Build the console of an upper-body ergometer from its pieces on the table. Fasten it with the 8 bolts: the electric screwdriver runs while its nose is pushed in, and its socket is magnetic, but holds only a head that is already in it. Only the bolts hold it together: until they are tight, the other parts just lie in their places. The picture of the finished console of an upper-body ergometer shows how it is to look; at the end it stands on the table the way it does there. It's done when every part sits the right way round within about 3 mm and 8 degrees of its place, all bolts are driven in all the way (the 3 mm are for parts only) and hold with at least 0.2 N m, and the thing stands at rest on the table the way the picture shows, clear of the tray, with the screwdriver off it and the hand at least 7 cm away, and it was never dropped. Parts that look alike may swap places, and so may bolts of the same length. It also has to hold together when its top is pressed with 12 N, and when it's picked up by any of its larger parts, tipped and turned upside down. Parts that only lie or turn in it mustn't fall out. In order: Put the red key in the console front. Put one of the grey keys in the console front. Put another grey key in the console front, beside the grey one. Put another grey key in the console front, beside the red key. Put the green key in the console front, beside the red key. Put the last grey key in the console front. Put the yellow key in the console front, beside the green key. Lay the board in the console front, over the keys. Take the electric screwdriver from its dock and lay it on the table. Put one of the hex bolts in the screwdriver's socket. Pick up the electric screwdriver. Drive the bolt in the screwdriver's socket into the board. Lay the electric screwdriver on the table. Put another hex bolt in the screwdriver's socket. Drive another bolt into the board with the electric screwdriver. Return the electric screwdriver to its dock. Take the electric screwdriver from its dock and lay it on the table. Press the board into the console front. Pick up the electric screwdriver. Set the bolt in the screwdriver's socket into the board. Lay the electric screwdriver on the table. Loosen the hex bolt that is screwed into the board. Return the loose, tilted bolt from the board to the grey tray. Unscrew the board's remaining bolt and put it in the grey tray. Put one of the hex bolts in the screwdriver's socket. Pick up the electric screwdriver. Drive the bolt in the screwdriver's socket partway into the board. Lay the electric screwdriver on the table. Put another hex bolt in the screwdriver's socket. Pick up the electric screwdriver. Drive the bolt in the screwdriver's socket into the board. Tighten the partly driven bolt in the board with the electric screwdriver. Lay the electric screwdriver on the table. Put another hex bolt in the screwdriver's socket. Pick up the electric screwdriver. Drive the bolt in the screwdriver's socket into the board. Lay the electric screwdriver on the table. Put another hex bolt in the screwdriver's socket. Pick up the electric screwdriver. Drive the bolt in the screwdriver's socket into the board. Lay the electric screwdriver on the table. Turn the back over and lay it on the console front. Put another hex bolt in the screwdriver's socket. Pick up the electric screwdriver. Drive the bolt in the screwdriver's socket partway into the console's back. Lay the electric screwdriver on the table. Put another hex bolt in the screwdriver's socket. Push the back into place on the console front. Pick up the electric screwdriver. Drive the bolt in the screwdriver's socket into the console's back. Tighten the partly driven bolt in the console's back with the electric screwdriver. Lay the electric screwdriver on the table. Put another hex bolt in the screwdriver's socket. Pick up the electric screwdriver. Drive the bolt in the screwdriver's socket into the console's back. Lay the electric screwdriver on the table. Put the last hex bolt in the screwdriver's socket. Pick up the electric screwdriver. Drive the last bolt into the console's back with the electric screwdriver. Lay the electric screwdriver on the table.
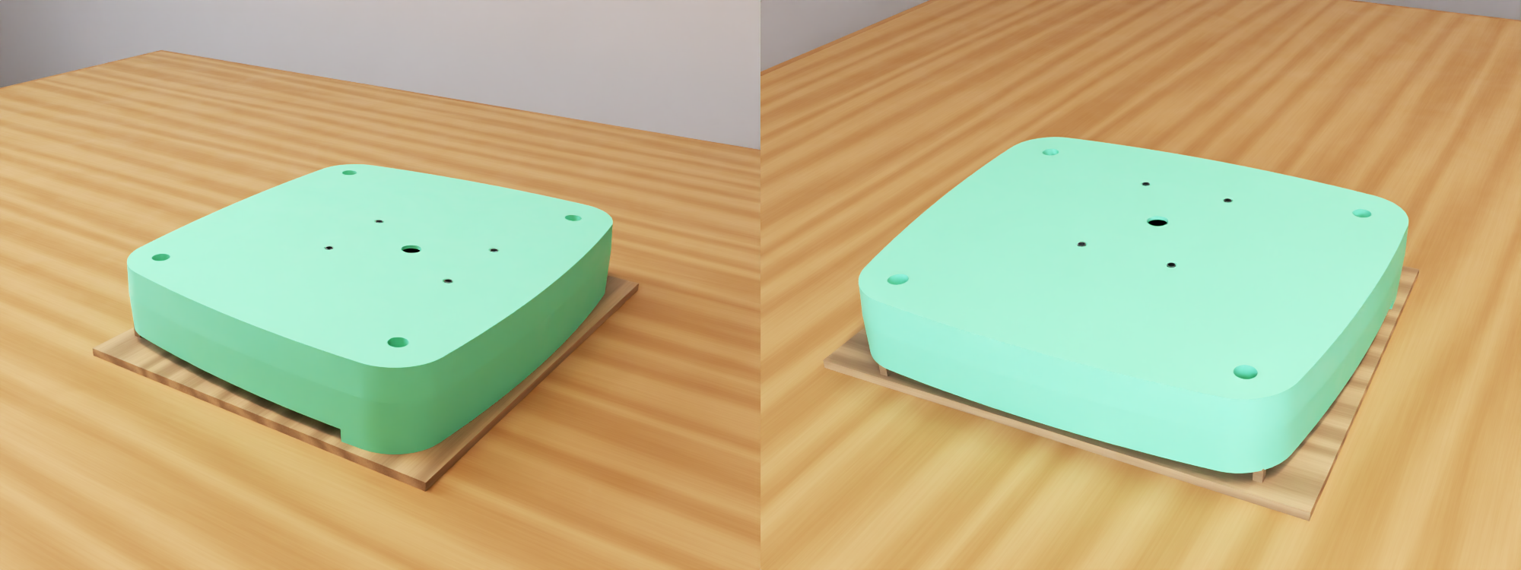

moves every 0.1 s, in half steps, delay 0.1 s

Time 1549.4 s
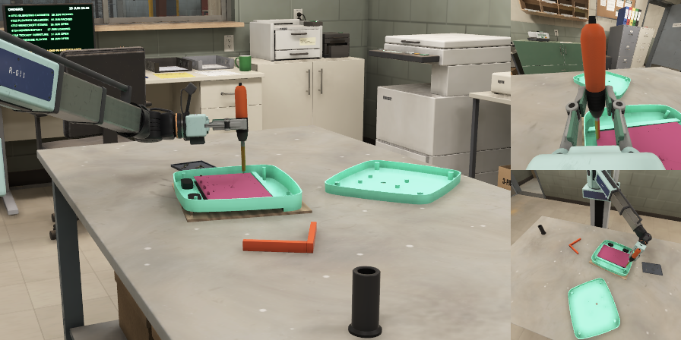C513 R491579707600498504504488401029e423572681

hold
R500498500
R500496500
hold
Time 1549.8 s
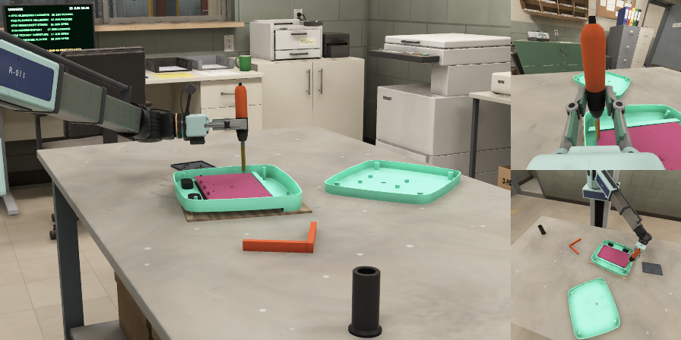C513 R491579707600498504504488401029e423572682

hold
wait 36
R500494500
R500488500
R498484501
